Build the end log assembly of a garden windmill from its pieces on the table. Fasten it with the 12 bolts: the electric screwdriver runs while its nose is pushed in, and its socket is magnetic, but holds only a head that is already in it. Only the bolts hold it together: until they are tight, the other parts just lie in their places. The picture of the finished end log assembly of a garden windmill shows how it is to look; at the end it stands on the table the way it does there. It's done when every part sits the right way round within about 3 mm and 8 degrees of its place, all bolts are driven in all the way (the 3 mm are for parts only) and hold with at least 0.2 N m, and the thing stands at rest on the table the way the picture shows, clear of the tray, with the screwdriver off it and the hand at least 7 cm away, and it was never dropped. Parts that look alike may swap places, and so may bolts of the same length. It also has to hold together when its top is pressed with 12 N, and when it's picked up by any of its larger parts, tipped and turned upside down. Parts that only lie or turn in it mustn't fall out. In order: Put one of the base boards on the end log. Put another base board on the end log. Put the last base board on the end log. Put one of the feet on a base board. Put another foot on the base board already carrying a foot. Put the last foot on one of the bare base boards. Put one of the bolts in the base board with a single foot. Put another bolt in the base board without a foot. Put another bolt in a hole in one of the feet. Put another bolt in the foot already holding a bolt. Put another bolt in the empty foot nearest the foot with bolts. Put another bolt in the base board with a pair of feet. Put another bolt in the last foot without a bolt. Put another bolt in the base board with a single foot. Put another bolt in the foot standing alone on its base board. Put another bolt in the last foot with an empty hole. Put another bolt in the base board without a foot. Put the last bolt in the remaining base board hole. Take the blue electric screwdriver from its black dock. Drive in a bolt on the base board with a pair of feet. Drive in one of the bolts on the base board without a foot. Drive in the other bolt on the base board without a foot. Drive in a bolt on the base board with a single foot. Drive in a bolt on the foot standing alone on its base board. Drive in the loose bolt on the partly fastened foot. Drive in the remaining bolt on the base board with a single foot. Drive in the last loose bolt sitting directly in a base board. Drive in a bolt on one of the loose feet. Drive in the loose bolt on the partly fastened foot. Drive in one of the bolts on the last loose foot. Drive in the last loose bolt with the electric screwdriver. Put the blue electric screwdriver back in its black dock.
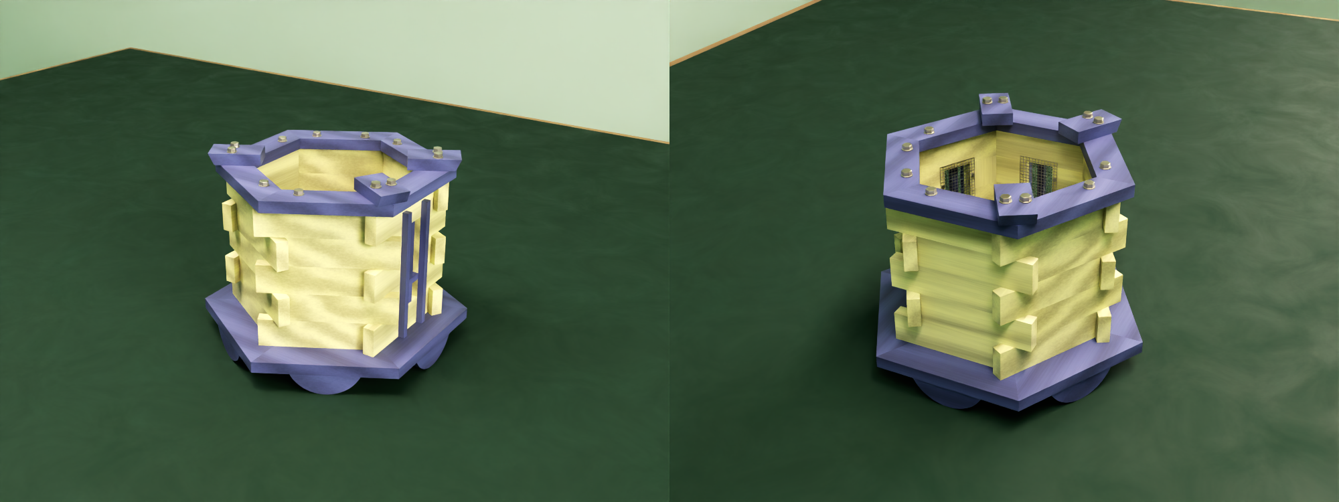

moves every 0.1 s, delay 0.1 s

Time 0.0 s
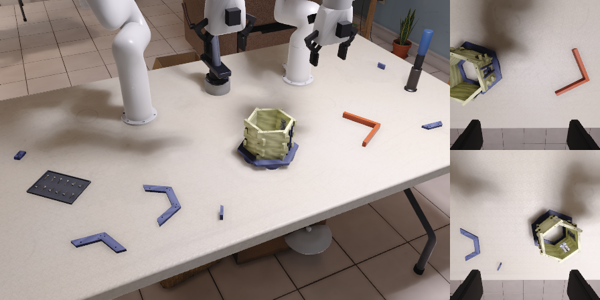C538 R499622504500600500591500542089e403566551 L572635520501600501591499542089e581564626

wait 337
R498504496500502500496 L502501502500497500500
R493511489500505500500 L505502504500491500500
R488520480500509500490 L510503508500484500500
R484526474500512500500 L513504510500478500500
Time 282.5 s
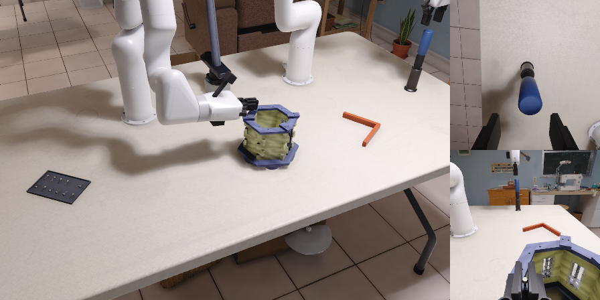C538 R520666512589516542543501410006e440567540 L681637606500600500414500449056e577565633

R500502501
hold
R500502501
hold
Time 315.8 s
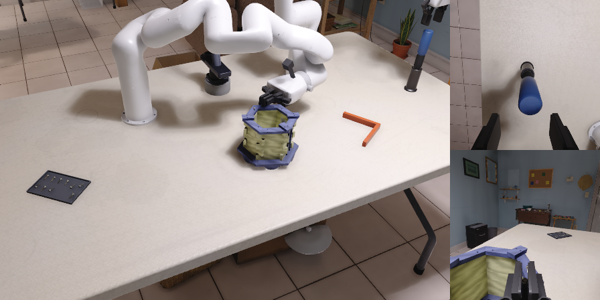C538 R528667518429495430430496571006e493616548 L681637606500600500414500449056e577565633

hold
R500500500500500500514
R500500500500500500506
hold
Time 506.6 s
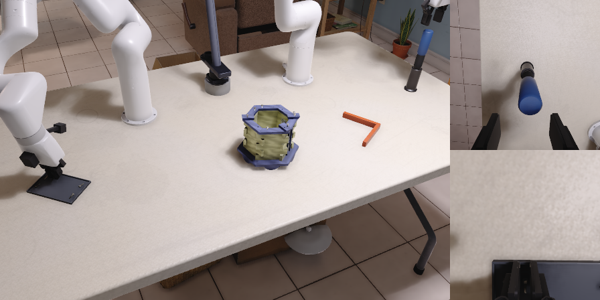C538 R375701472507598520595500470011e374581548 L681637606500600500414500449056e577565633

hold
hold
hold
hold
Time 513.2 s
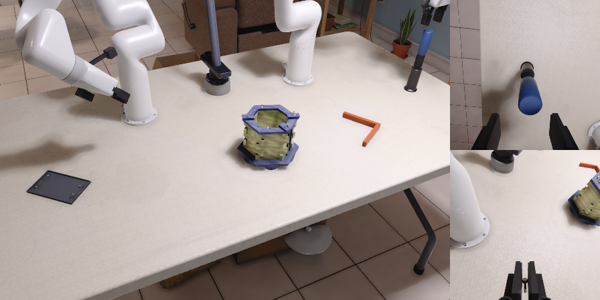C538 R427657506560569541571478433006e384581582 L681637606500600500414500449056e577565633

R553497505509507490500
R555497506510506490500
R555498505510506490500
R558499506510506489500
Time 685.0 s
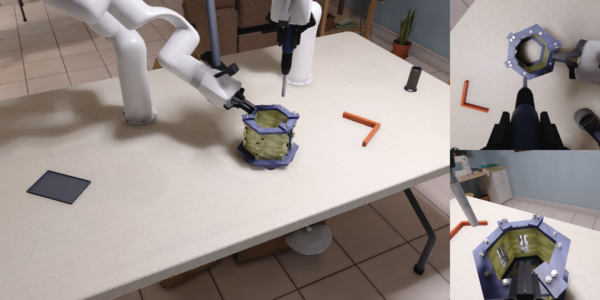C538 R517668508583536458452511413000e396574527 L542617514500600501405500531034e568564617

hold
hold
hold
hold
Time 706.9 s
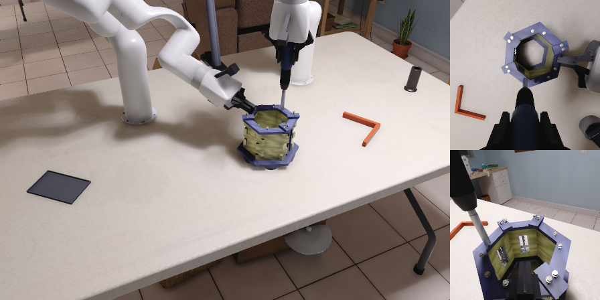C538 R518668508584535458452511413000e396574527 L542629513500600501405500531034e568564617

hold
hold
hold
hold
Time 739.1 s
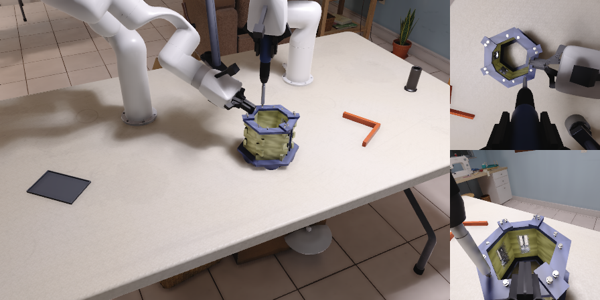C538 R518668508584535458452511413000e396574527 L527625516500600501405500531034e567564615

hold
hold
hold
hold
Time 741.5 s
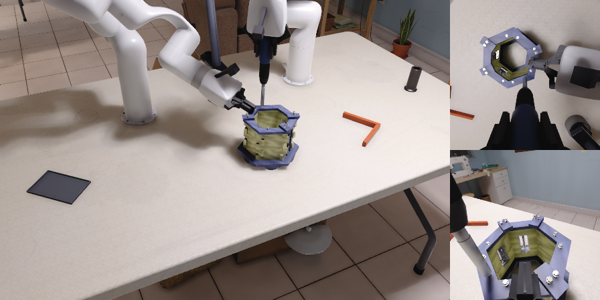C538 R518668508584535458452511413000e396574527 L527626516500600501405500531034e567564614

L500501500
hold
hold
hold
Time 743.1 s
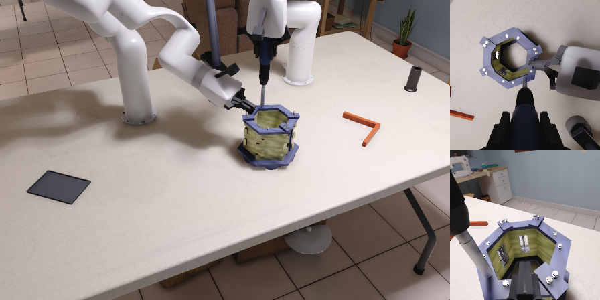C538 R518668508584535458452511413000e396574527 L527627515500600501405500531034e567564614

hold
hold
hold
hold
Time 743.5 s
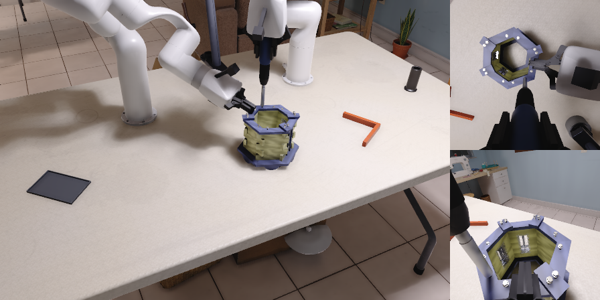C538 R518668508584535458452511413000e396574527 L527627515500600501405500531034e567564614

hold
hold
hold
hold
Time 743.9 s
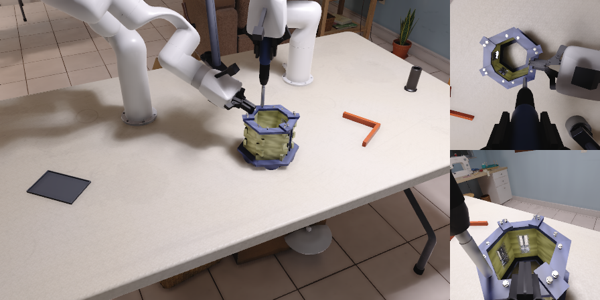C538 R518668508584535458452511413000e396574527 L527627515500600500405500531034e567564615

hold
hold
hold
hold
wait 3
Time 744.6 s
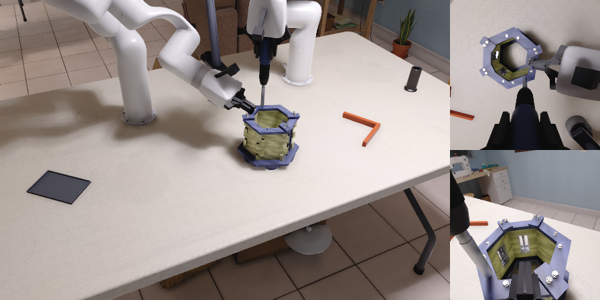C538 R518668508584535458452511413000e396574527 L527627515500600500405500531034e567564615

hold
hold
hold
hold
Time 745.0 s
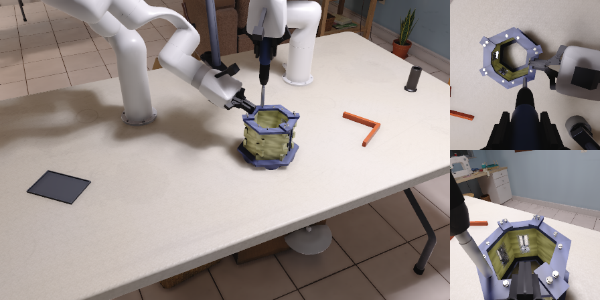C538 R518668508584536458452511413000e396574527 L527627515500600500405500531034e567564615

hold
hold
hold
hold
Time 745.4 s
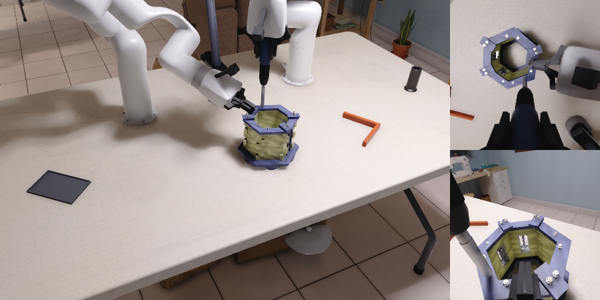C538 R518668508584535458452511413000e396574527 L527627515500600500405500531034e567564615

hold
hold
hold
hold
L500502500
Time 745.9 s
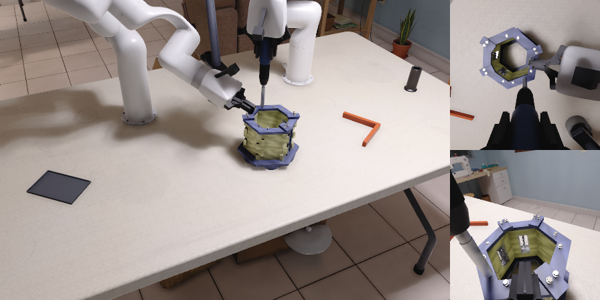C538 R518668508584535458452511413000e396574527 L527627515500600500405500531034e567564615

L500504500
L500505500
L500505500
L500505500
L500506500
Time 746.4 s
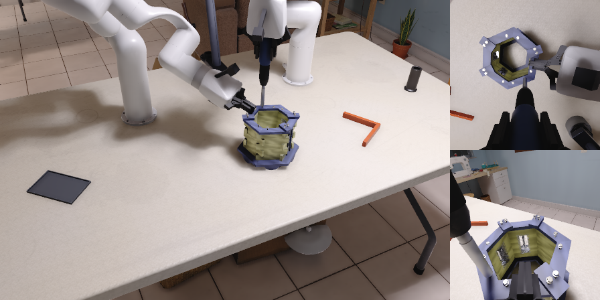C538 R518668508584535458452511413000e396574527 L527627515500600501405500531034e567564614

hold
L500506500
L500506501
hold
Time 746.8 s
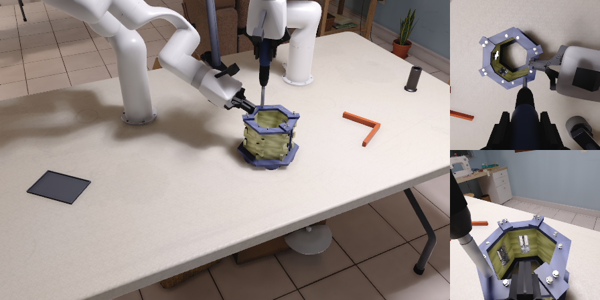C538 R518668508584535458452511413000e396574527 L526628515500600501405500531034e567564614

L501506501
hold
hold
L500505500
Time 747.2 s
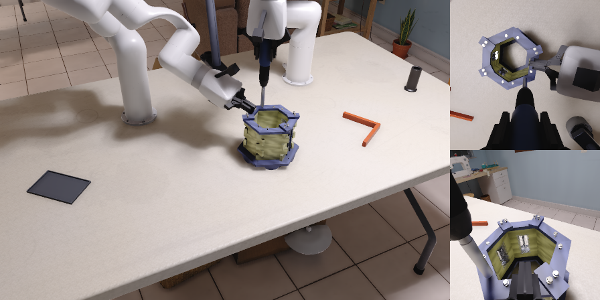C538 R518668508584535458452511413000e396574527 L527628516500600500405500531034e567564615

hold
hold
L500506500
hold
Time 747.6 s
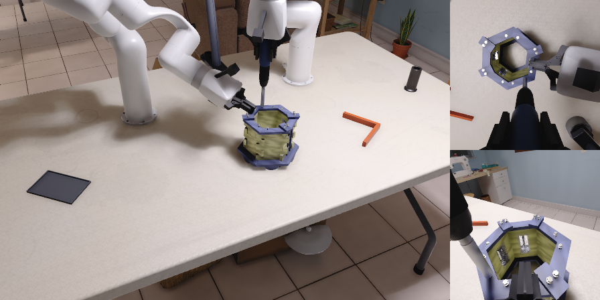C538 R518668508584535458452511413000e396574527 L527628515500600501405500531034e567564614

L500507500
hold
hold
L501506501
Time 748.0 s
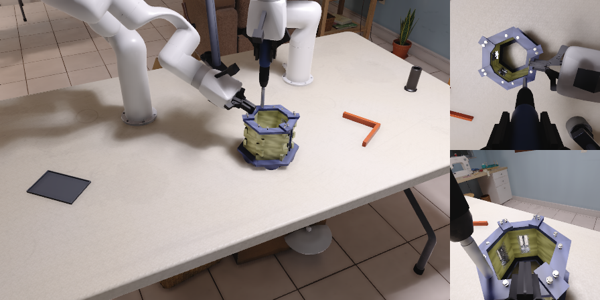C538 R518668508584535458452511413000e396574527 L526628515500600501405500531034e567564614

hold
L500507501
L500507500
hold
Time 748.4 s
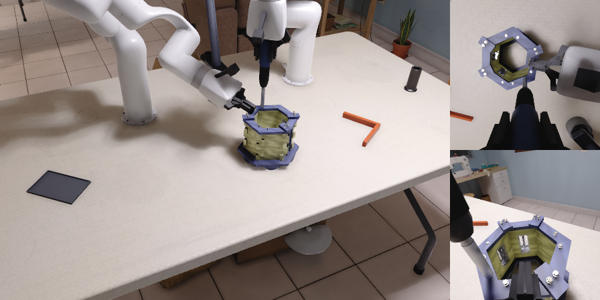C538 R518668508584535458452511413000e396574527 L527629515500600501405500531034e567564614

hold
hold
L500507501
hold
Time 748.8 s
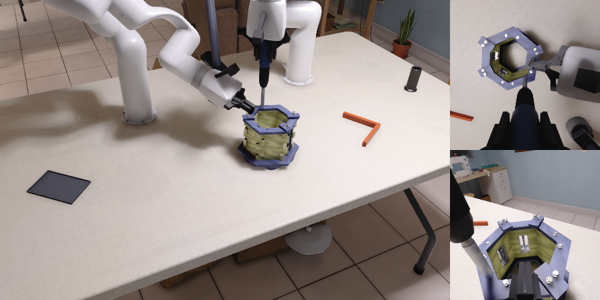C538 R518668508584535458452511413000e396574527 L526629515500600501405500531034e567564614

hold
hold
L501507500
hold
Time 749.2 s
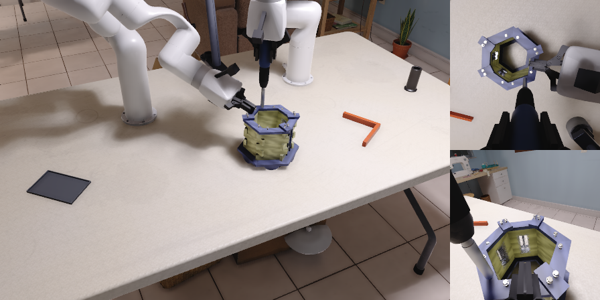C538 R518668508584535458452511413000e396574527 L526629515500600501405500531034e567564614

hold
hold
L500507501
hold
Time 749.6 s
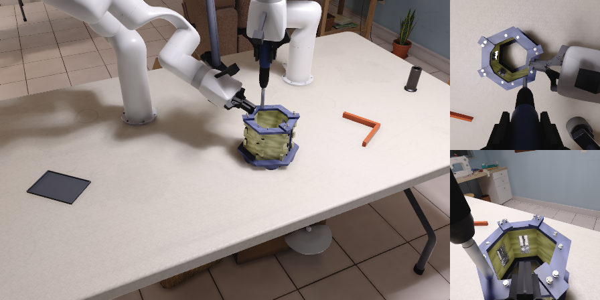C538 R518668508584535458452511413000e396574527 L527629515500600501405500531034e567564614

hold
hold
hold
hold
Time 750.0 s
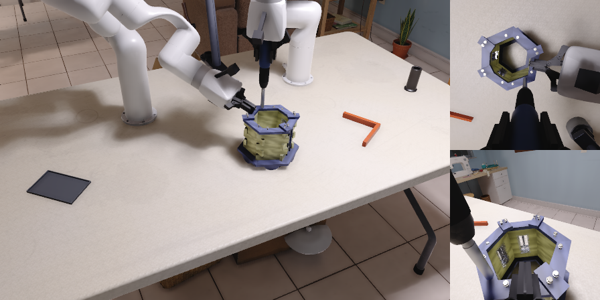C538 R518668508584535458452511413000e396574527 L527629515500600501405500531034e567564614

hold
hold
hold
L500507500
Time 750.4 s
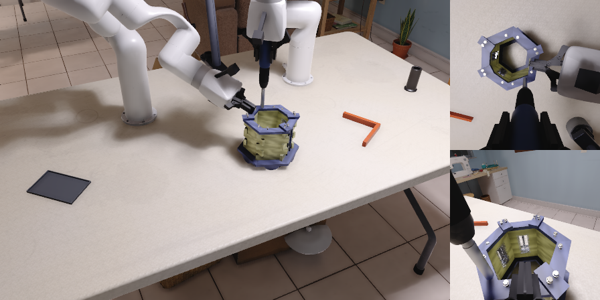C538 R518668508584535458452511413000e396574527 L527629515500600501405500531034e567564614

hold
hold
hold
hold
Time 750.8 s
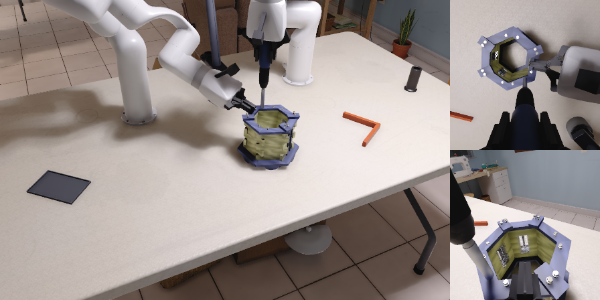C538 R518668508584535458452511413000e396574527 L526629515500600501405500531034e567564614

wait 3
L501505501
L501500501
L500493501
L500489501
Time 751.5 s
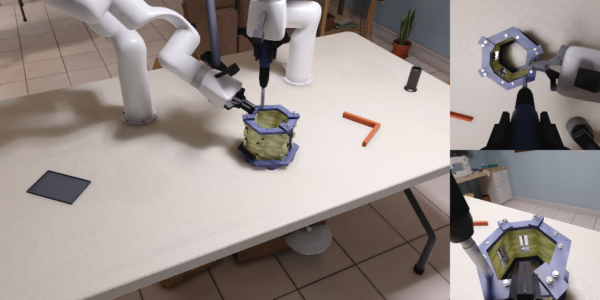C538 R518668508584535458452511413000e396574527 L527628515500600501405500531034e567564615

L498486499
L493486495
L488493492
L486498491
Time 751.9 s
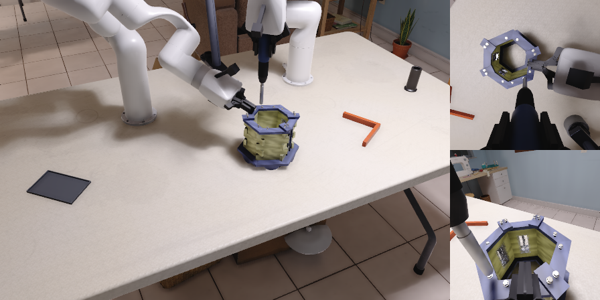C538 R518668508584535458452511413000e396574527 L525624514500600501405500531034e567565613

L488499492
L493502495
L498503498
hold
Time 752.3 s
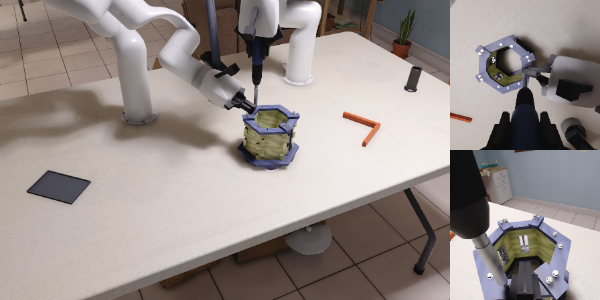C538 R518668508584535458452511413000e396574527 L521625512500600501405500531034e566565608

hold
hold
hold
hold
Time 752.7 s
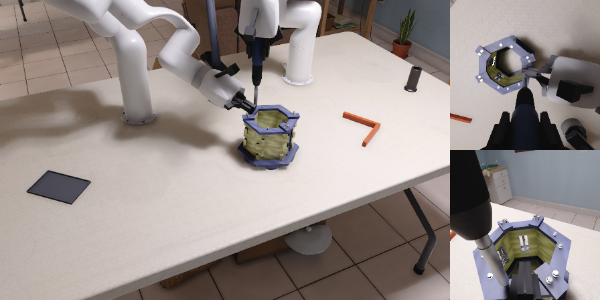C538 R518668508584535458452511413000e396574527 L521625512500600501405500531034e566565608

hold
hold
hold
hold
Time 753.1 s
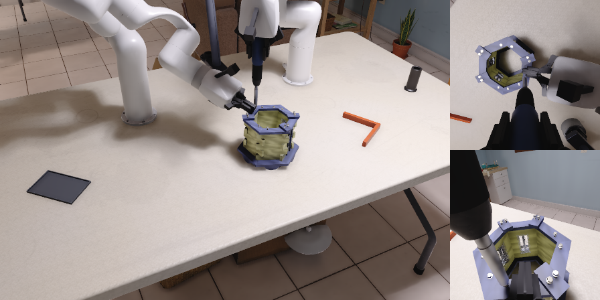C538 R518668508584535458452511413000e396574527 L521625512500600501405500531034e566565608

hold
hold
hold
hold
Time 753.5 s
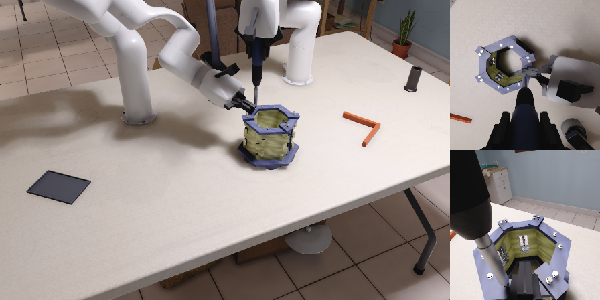C538 R518668508584535458452511413000e396574527 L521625512500600501405500531034e566565608

hold
hold
hold
hold
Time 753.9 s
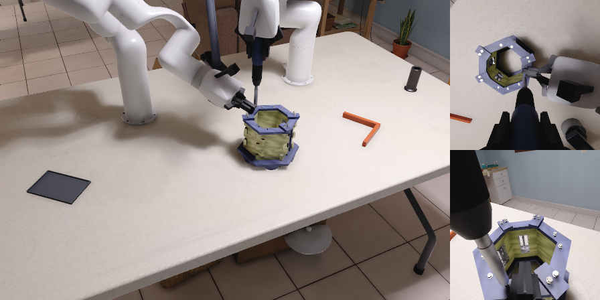C538 R518668508584535458452511413000e396574527 L521625512500600501405500531034e566565608

hold
hold
hold
hold
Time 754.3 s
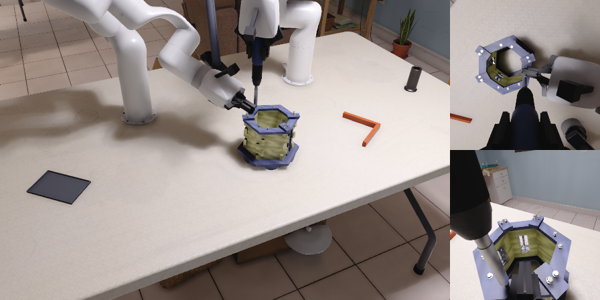C538 R518668508584535458452511413000e396574527 L521625512500600501405500531034e566565608

hold
hold
hold
hold
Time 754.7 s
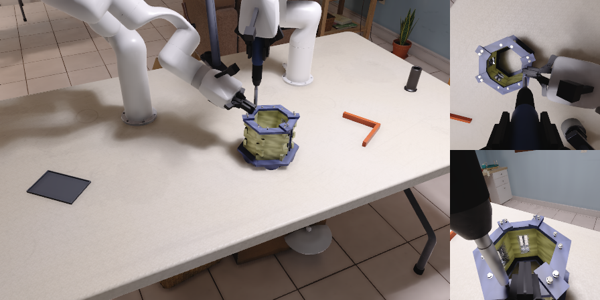C538 R518668508584535458452511413000e396574527 L521625512500600501405500531034e566565608

hold
hold
hold
hold
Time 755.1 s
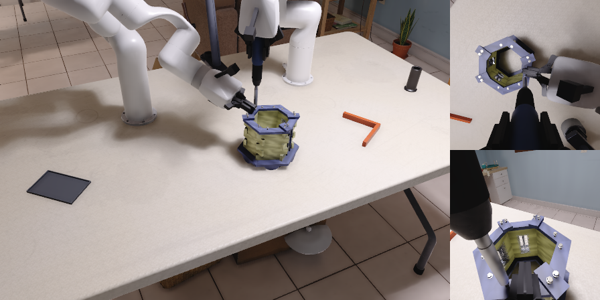C538 R518668508584535458452511413000e396574527 L521625512500600501405500531034e566565608

hold
hold
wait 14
L500500500
hold
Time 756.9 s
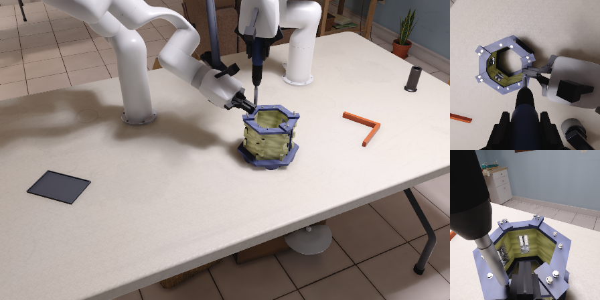C538 R518668508584535458452511413000e396574527 L521625512500600501405500531034e566565608

L500501500
hold
L500501500
L500501500
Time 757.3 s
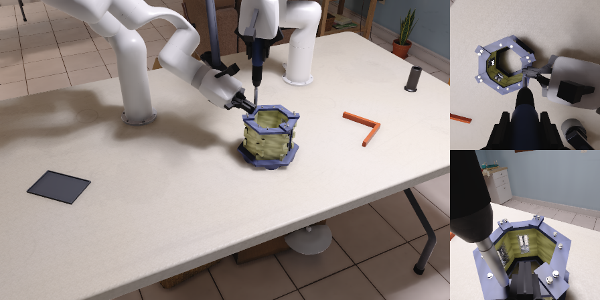C538 R518668508584535458452511413000e396574527 L521626512500600501405500531034e566565608

L500501500
L500501500
hold
hold
hold
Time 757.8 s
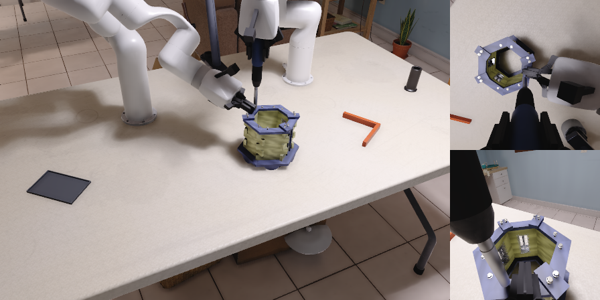C538 R518668508584535458452511413000e396574527 L521626512500600501405500531034e566565608

hold
hold
hold
hold
hold
L500500500
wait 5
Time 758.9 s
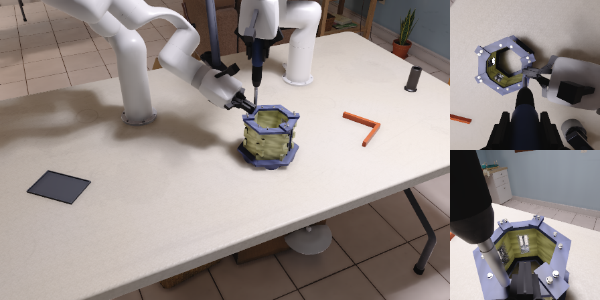C538 R518668508584535458452511413000e396574527 L521626512500600501405500531034e566565608

L500499500
hold
L500500500
hold
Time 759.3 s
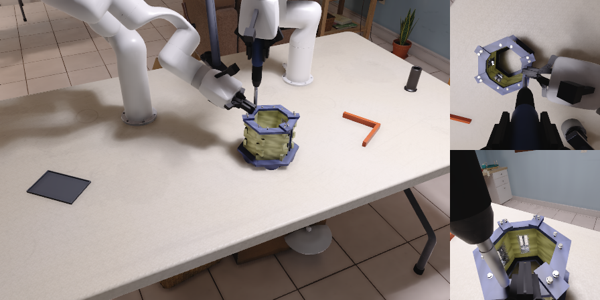C538 R518668508584535458452511413000e396574527 L521626512500600501405500531034e566565608

hold
hold
hold
hold
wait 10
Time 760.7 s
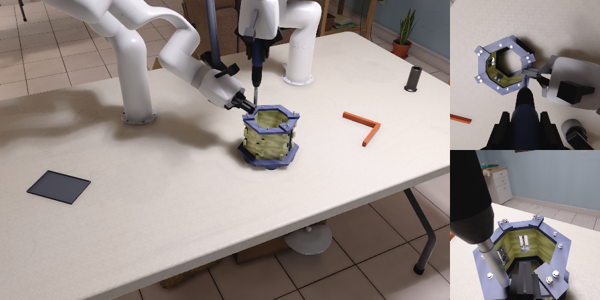C538 R518668508584535458452511413000e396574527 L521626512500600501405500531034e566565608

hold
hold
hold
hold
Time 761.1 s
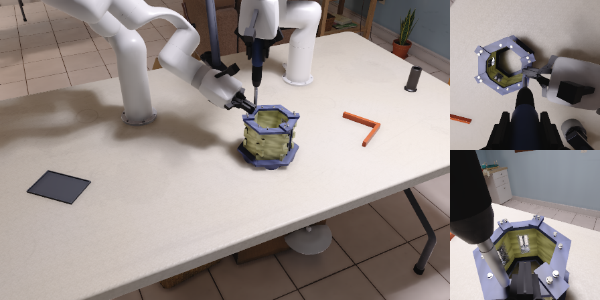C538 R518668508584535458452511413000e396574527 L521626512500600501405500531034e566565608

hold
hold
hold
hold
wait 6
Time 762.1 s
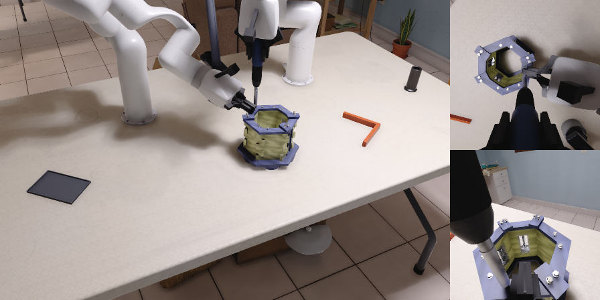C538 R518668508584535458452511413000e396574527 L521626512500600501405500531034e566565608

hold
L501500500
hold
L502500500
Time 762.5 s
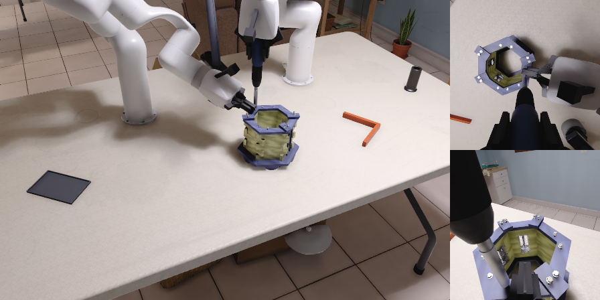C538 R518668508584535458452511413000e396574527 L521626512500600501405500532034e566565608

hold
hold
hold
L498500500
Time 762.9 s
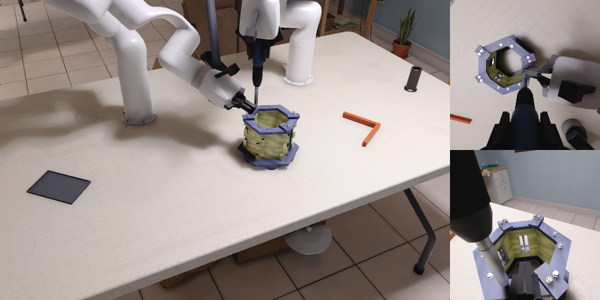C538 R518668508584535458452511413000e396574527 L521626512500600501405500531034e566565609

hold
hold
L499499500
hold
